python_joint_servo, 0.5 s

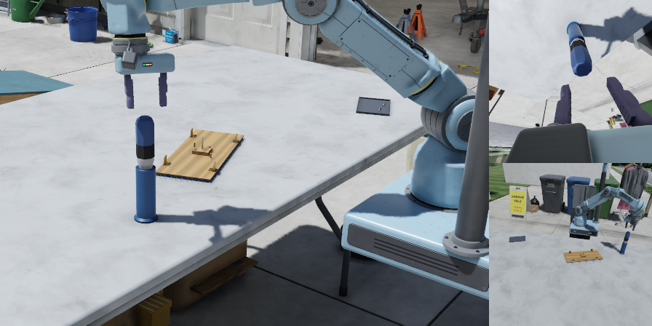R joints -51 48 -21 55 -6 101 36, 513 450 246, -14 9 -99, -56 -83 0, 50. Torso joints 460. Base. Camera -459 1441 680, 54 -75 -37, -80 -60 4
arm.servo_j([-0.889, 0.835, -0.365, 0.958, -0.112, 1.756, 0.623])
arm.gripper.move(0.050)
torso.move(0.460)
base.move(0.000, 0.000, 0.000)

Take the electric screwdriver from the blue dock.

arm.servo_j([-0.884, 0.837, -0.355, 1.015, -0.078, 1.678, 0.615])
